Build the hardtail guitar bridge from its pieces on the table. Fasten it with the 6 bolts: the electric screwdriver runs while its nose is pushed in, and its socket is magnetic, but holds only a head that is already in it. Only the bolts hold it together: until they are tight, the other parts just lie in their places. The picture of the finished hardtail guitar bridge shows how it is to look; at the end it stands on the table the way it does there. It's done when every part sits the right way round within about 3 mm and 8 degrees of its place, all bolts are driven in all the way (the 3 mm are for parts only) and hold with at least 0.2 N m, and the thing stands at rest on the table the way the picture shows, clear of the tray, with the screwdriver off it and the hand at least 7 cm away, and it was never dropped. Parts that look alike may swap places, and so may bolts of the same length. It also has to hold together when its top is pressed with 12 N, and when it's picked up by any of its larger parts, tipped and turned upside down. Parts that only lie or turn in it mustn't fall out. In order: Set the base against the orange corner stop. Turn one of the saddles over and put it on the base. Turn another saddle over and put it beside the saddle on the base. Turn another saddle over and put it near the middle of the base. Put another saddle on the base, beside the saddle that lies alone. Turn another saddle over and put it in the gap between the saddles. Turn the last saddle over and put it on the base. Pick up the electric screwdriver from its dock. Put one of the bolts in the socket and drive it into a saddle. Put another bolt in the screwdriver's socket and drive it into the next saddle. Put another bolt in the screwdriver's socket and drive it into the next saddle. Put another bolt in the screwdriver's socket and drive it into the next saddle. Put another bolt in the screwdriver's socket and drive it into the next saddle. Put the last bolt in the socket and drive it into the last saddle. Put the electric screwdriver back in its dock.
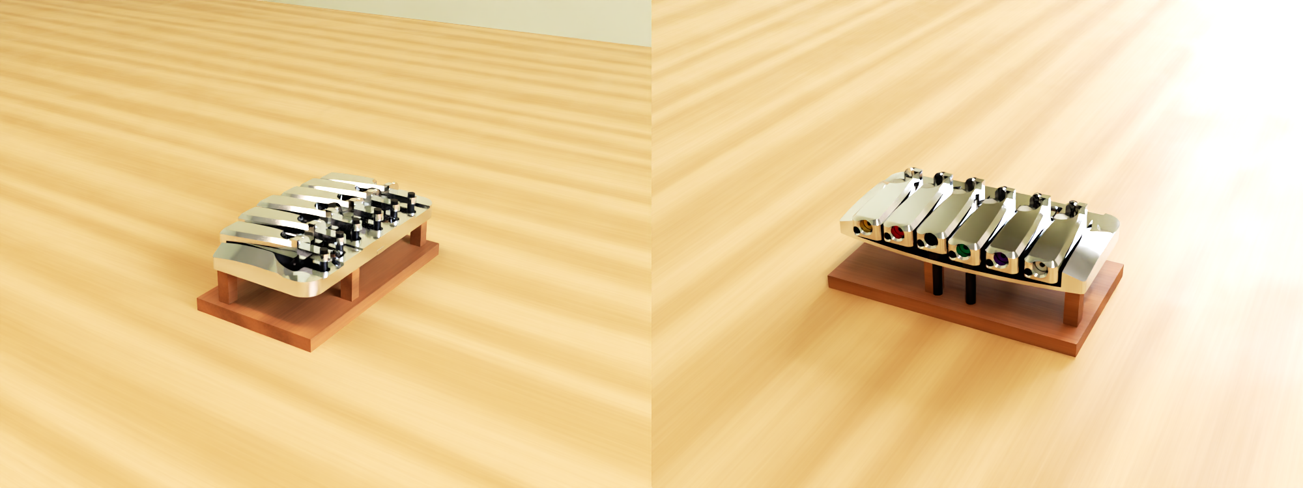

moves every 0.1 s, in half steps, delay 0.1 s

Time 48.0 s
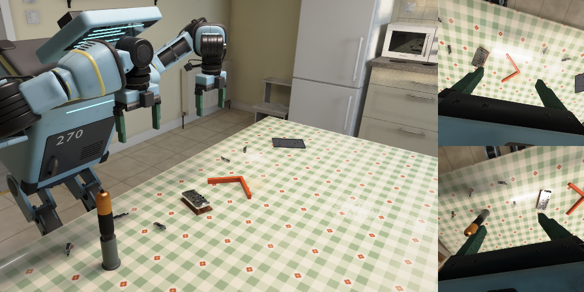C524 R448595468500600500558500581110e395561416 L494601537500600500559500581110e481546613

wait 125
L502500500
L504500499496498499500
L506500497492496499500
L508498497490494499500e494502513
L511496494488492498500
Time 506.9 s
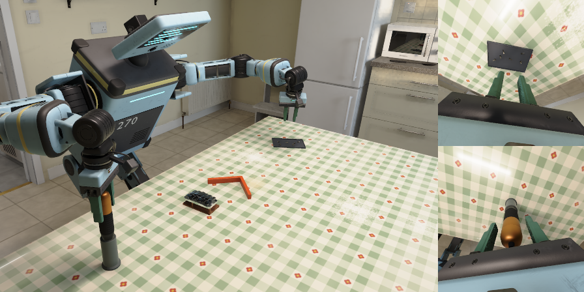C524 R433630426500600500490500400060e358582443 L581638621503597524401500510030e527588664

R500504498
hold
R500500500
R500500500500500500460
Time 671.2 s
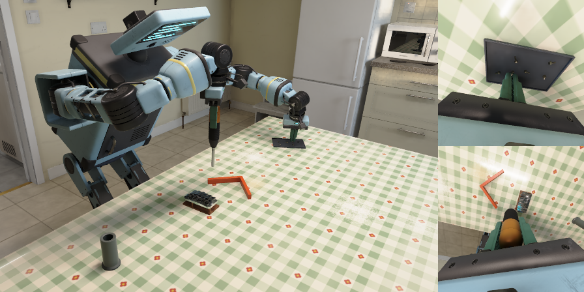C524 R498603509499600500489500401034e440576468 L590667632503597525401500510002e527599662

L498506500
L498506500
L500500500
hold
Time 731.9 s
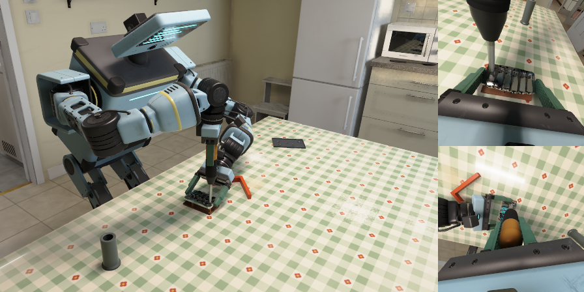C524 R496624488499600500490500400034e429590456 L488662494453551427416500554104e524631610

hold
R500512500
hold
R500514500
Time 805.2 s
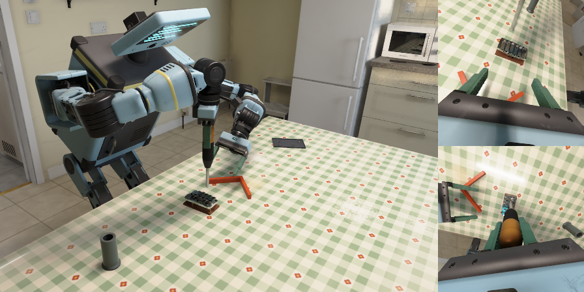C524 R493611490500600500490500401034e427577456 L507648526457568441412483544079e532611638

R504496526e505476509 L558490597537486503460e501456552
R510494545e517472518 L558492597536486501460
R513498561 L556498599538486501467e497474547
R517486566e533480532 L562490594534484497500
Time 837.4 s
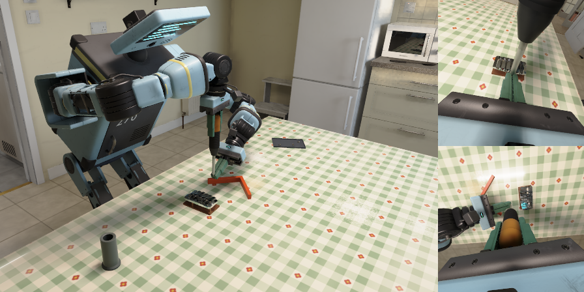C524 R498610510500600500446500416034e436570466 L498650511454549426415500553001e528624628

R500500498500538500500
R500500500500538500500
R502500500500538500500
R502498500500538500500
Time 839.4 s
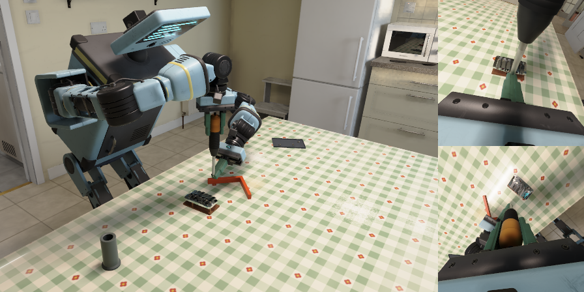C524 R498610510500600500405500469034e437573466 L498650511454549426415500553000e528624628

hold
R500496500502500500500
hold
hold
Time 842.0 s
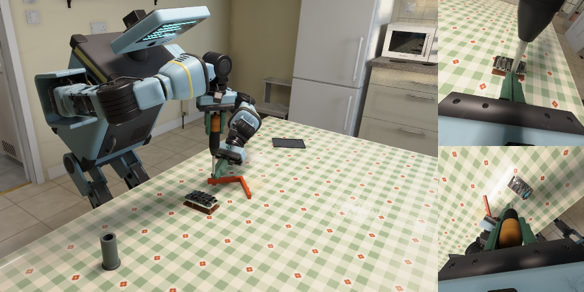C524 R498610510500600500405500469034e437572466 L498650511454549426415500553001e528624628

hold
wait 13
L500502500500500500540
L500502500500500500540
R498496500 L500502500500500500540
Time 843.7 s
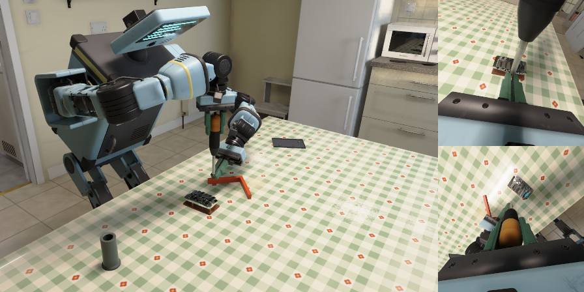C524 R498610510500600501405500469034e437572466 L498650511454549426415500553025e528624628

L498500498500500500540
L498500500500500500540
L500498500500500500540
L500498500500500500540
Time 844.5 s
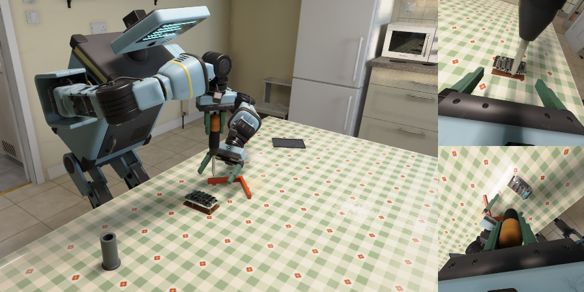C524 R498610510500600501405500469034e437572466 L498650511454549426415500553110e528624628

R497500496500498500500
R495502491500494500500 L500502500
R492502485500488500500 L500506498
R492502483500480500500 L497508496
R494502483500472500500e488496490 L495508495
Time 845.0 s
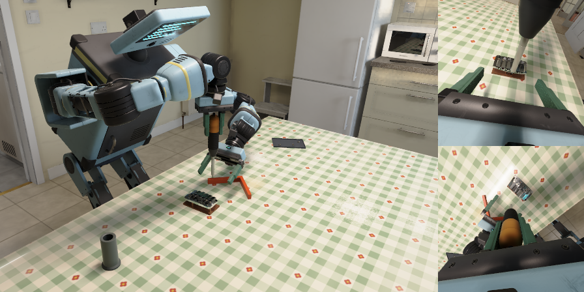C524 R496610508500600501407500463034e435573464 L498651510454549426415500553110e528624628

R494502483500466500500e484484490 L492508489e498504488
R492500483500464500500 L489508481
R490504483498464500500 L485510480
R494498483500464498500 L484500474500500498500
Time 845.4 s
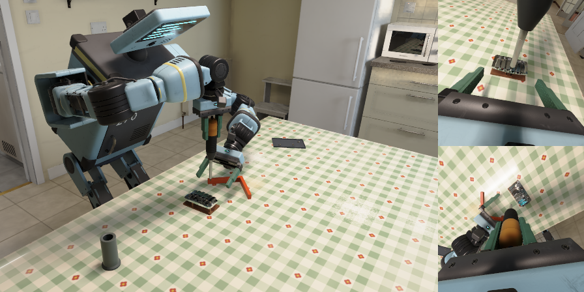C524 R495611504500600500422500438034e432571461 L496653507454549426415500553110e527625624

R492504483500464500500 L480508473
R489504481500464500500 L480508471
R490504483500464500500 L481508468
R492504483500464500500 L482512470
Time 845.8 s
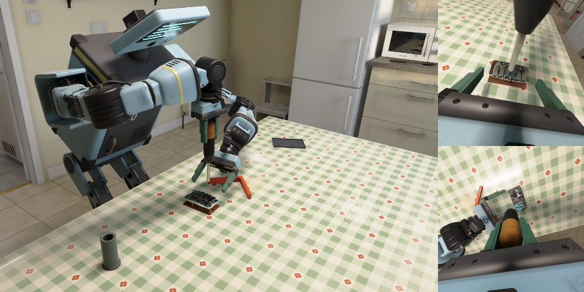C524 R493613500500600501441500419034e429574459 L492655500454550427416500554110e526627617

R494502483500464500500 L484514476
R492504483500464500500 L487516482
R492506485500464500500 L490516485500498498500
R492506483500464500500e487502492 L495516491
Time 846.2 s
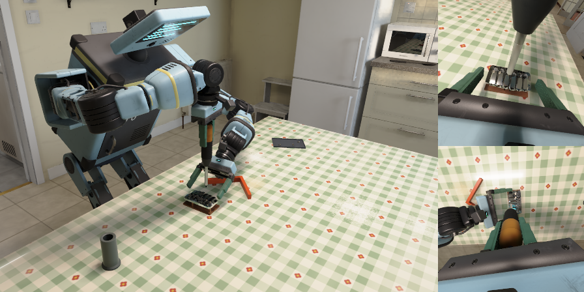C524 R492614496500600500462500407034e427576457 L489658496454550427416500553110e524628613

R494506483500464500500 L497516494e497504492
R494512485498470500500e489508491 L497514496
R494518487500478498500 L499506494500500500500e493498495
R493530491500486502500 L496518501
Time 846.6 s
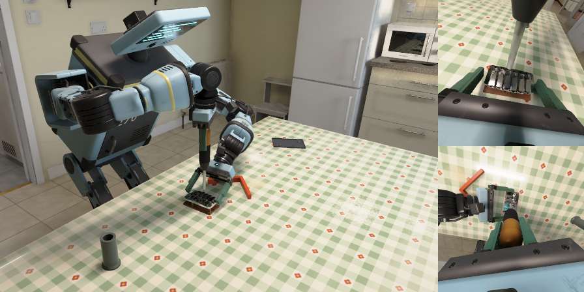C524 R490617493500600500486500401034e424577454 L488661495454550426415501553110e524631611

R497514496
R496518501 L496508503
hold
L500500500
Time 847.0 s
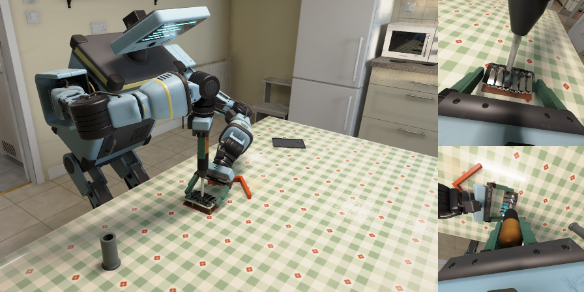C524 R490621492500600500490500400034e424578454 L488662494454550427415500553110e523630611

L500500500500500500489
hold
hold
hold
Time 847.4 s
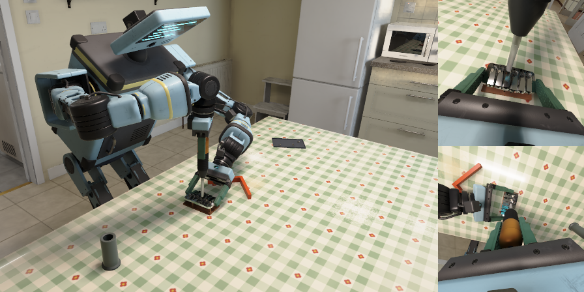C524 R490621492500600500490500400034e424578454 L488662494454550427415500553104e523630611

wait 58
R502498500
R504500499
hold
R500502500
hold
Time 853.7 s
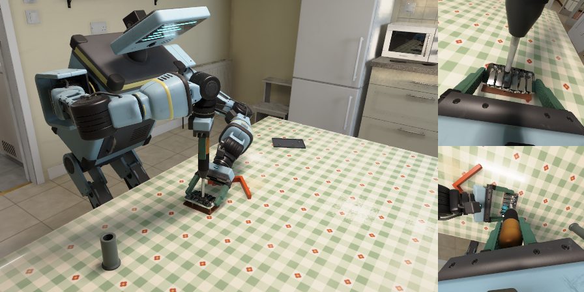C524 R490621492500600500490500400034e424578454 L488662494454550427415500553104e523630611

R498502500
R500502502
R500504502
hold
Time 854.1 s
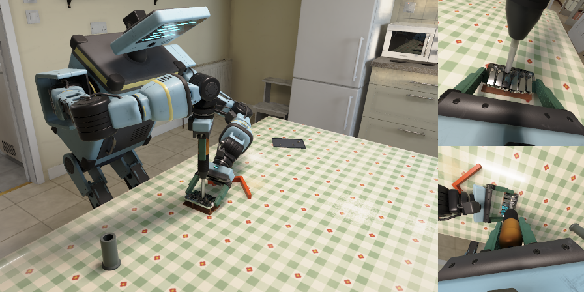C524 R490622492500600500490500400034e424579454 L488662494454550427415500553104e523630611

R500502500
R500498500
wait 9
R500498498
hold
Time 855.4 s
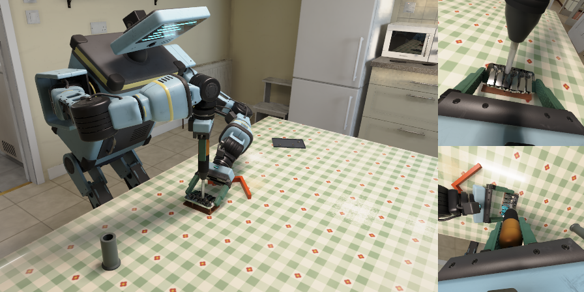C524 R490622492500600500490500400034e424579454 L488662494454550427415500553104e523630611

R500498498
R502498498
R502500498
hold
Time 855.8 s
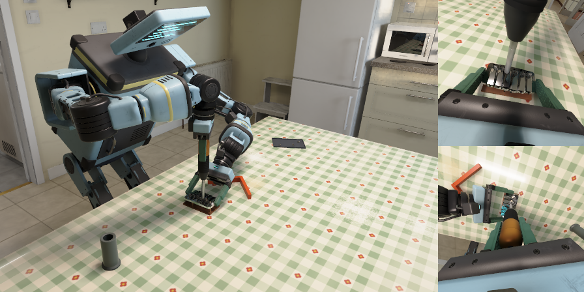C524 R490623492499600501490501400034e424579454 L488662494454550427415500553104e523630611

hold
hold
R498498500
hold
R498498500
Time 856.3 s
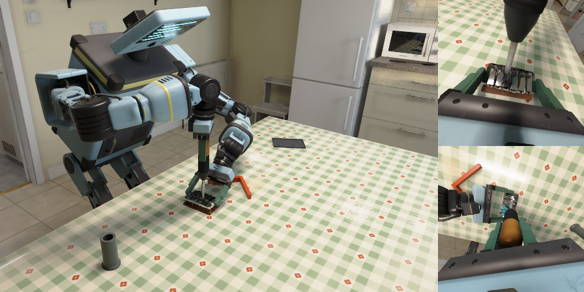C524 R490623492500600501490501401034e424579454 L488662494454550427415500553104e523630611

R498500500
hold
R496500501
R498498500
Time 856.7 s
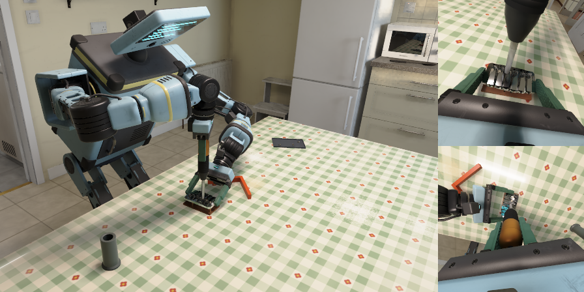C524 R490623492500600500490500401034e424579454 L488662494454550427415500553104e523630611

R500498500
R502500500
hold
R500498500
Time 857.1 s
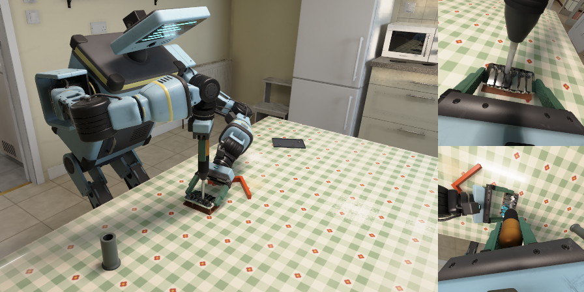C524 R490623492500600500490500400034e424579454 L488662494454550427415500553104e523630611

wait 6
Re510550501
Le500500500
hold
R500500498
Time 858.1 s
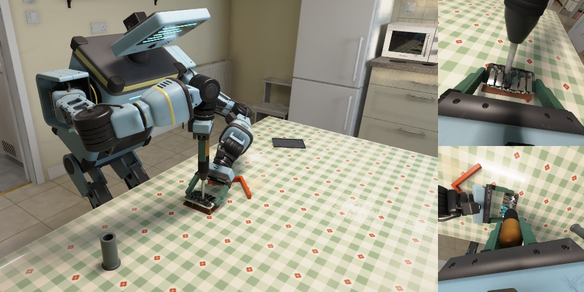C524 R490622492500600500490500401034e425584454 L488662494455551427415501553104e523630611

R498508500
R498506500
R498508500
hold
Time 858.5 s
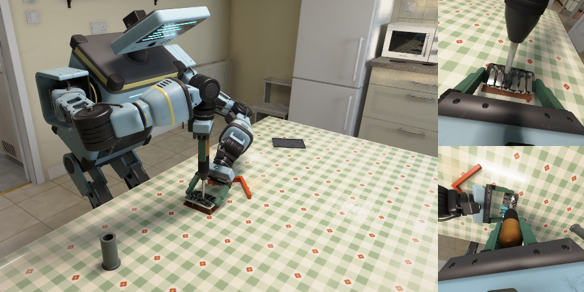C524 R490623492500600500490500400034e425585454 L488662494454550427415500553104e523630611

R498508500
hold
R500508500
hold
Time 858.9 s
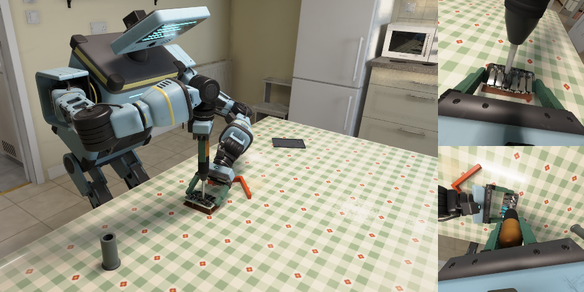C524 R490623492500600500490500400034e425585454 L488662494454550427415500553104e523630611

R498508500
R498508500
hold
R500510500
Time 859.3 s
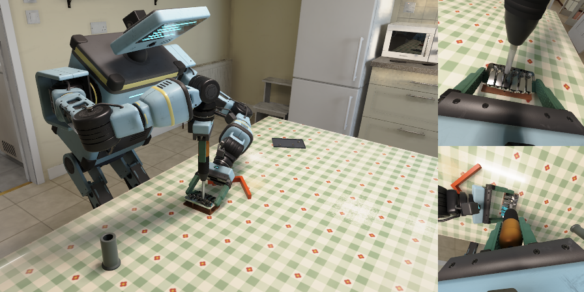C524 R490624492500600500490500400034e425585454 L488662494454550427415500553104e523630611

hold
hold
hold
R498508500
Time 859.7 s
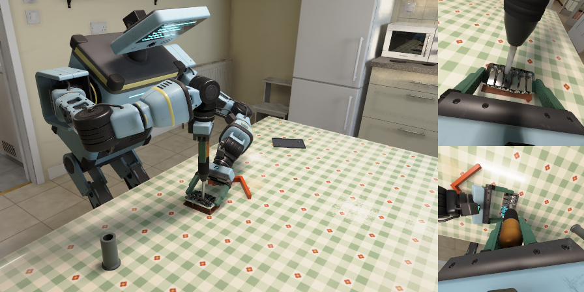C524 R490624492500600500490500400034e425585454 L488662494454550427415500553104e523630611

hold
hold
hold
R498510500
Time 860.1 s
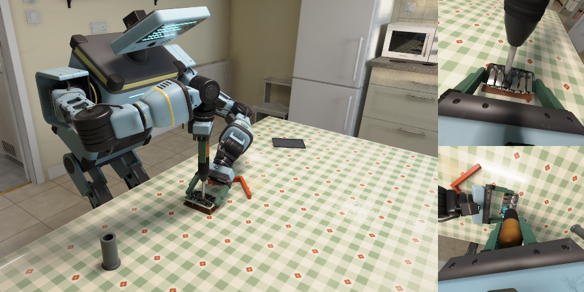C524 R490624492500600500490500400034e425585454 L488662494455550427415500553104e523630611

hold
hold
hold
hold
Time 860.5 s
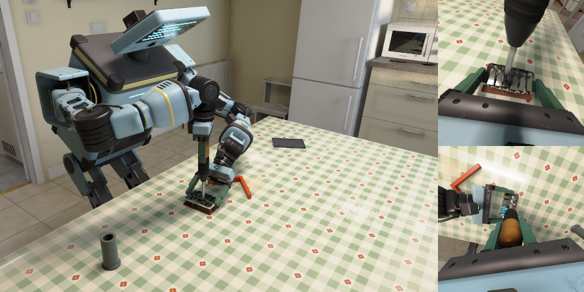C524 R490624492500600500490500400034e425585454 L488662494455550427415500553104e523630611

hold
R500510500
hold
hold
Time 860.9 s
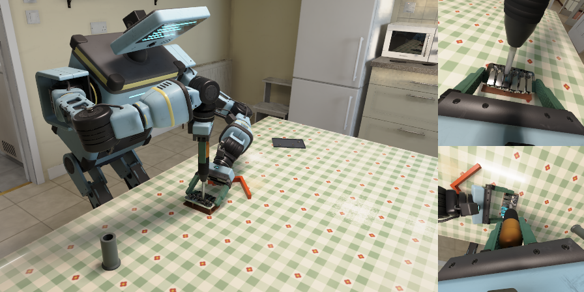C524 R490624492500600500490500401034e425586454 L488662494455550427415500553104e523630611

hold
hold
hold
hold
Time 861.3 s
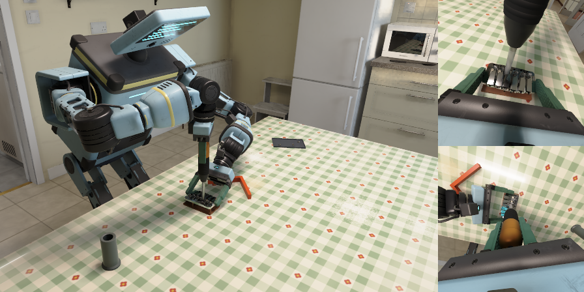C524 R490624492500600500490500400034e425586454 L488662494455550427415500553104e523630611

R498510500
hold
hold
hold
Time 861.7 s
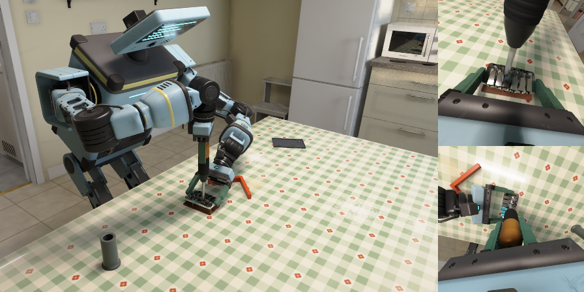C524 R490625492500600500490500400034e425586454 L488662494455550427415500553104e523630611

hold
hold
hold
hold
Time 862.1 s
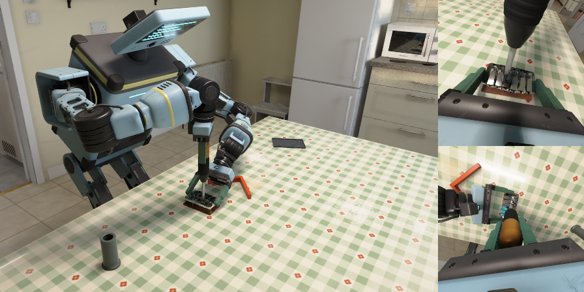C524 R490625492500600500490500400034e425586454 L488662494455550427415500553104e523630611

hold
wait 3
Re511564509
hold
hold
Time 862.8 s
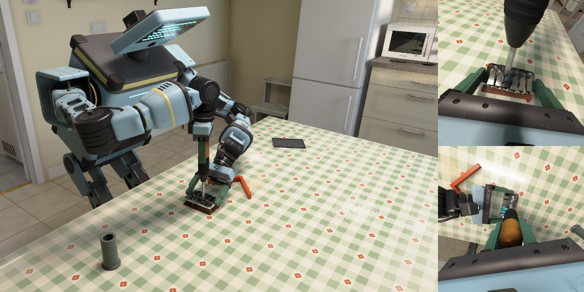C524 R490625492500600500490500400034e426593455 L488662494455550427415500553104e523630611

hold
hold
hold
hold
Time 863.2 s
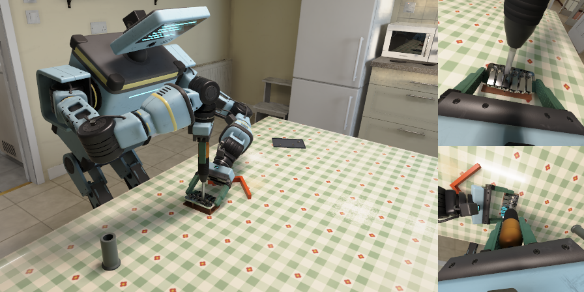C524 R490625492500600500490500400034e426593455 L488662494455550427415500553104e523630611

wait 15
R500504500
R498496500e497488496
R498480500e495468497
R498462500e496454499
R500444500e498440500
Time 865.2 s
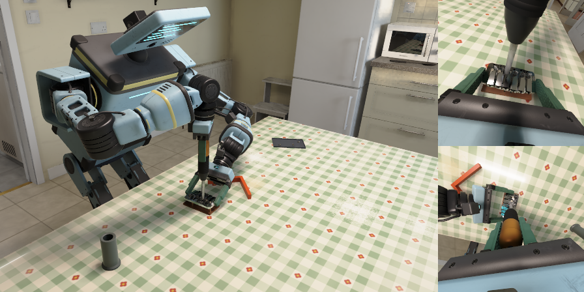C524 R490620492500600500490500400034e426587455 L488662494454551427415500553104e523630611

R502444502e498440502 L500500500500500500514
R502452500e497450505
R502464500e497462505
R500484500 L498502500e498502500
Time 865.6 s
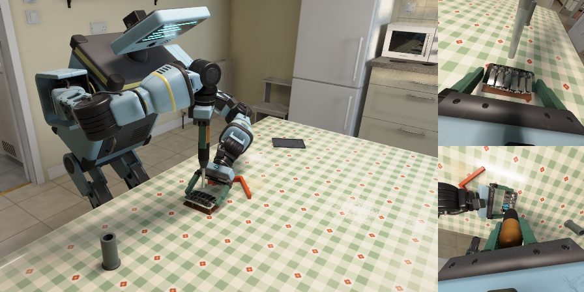C524 R490610492500600500490500400034e426576455 L488661494454550427415501553110e523628611

Re498494500
L501496504e508504503
Re498488500 L507476505
L509478521
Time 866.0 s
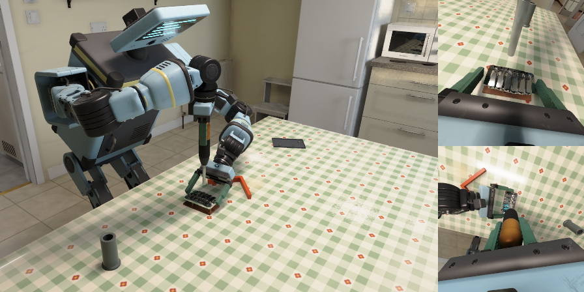C524 R490610492499600500490500400034e426577455 L489660496454551427415500553110e524629612

L524450525
L533460546504500497500
L551462561505500493500
L561474574508502487500
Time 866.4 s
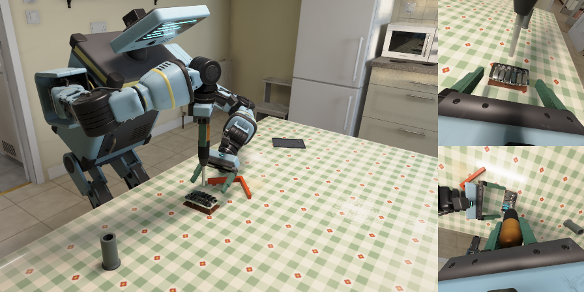C524 R490610492500600500490500400034e426576455 L496652504456553427415502553110e528623621

L564486580514502482460
L566490582517502479460
L568492579517504477460
R503498506 L568492579519504477460
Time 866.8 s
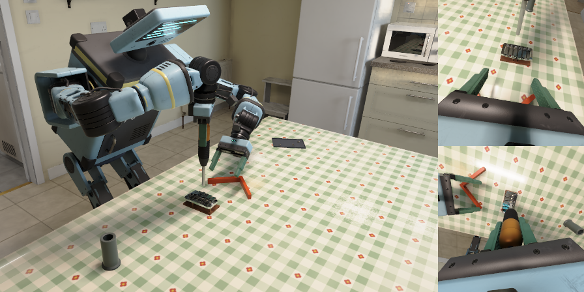C524 R490610492500600500490500400034e426576455 L512649524465569436417509555070e531614635

R506496513e505488507 L568494581521504477460
R512496531e512474514 L568492583521506477460e505458550
R521496546 L570490583519506477461
R524500557 L567494586521504479500
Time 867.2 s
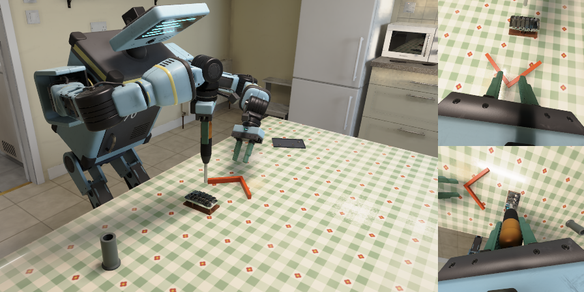C524 R494610499499600500490500401034e429573459 L526647542476582449421514560013e531606646

R529488561 L572484583521504477500
R523496551 L570496583521506477500
R515496534 L572498581521506479500
R506496517 L570502581521506479500
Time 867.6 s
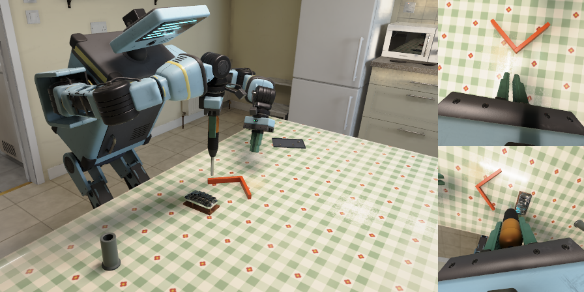C524 R498610509500600500490500400034e436571465 L542646561488592463426517565009e530600655

L568504581523506479500
L568508583523506479500e494480527
R500498500e498494500 L570514583524506481500
L571518585524506481500
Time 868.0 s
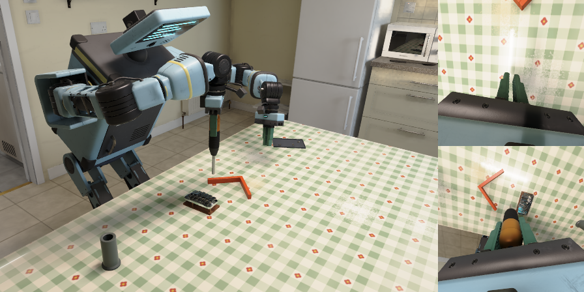C524 R498610509499600500490500401034e437572466 L554648577500597478431516571009e528596661

L570516583524506481500
L564520584524506481500
L566516582524506481500
L568516581524506483500
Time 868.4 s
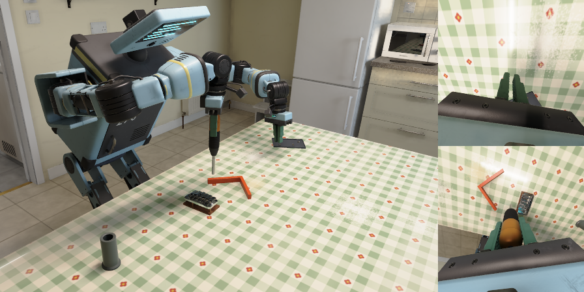C524 R498610509500600500490500400034e436571466 L569652595513599494437513576009e525595666

L568516579526508482500
L568516581526506482500
L566516584524506484500
L566516584522506487500
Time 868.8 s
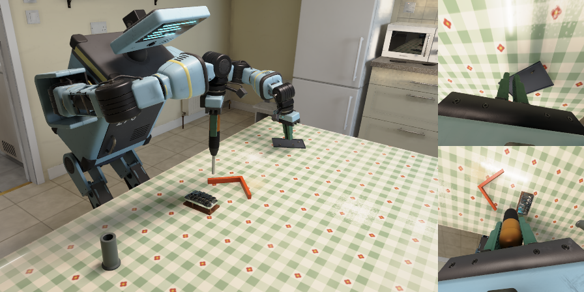C524 R498610509500600500490500400034e436571466 L583655613525596512442505581009e524595668

L566520580518504487500
L558518569513502490500
L549514558507502495500
L536508541
